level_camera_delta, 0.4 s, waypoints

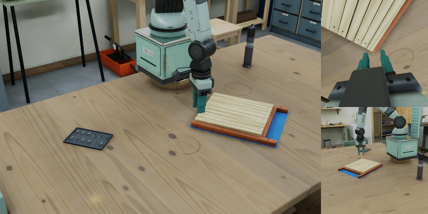R 140 695 1201, 0 100 0, 28 0 -96, 32. Camera 778, 0 50 87, 100 0 0

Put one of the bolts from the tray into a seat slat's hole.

R359501472473452515500
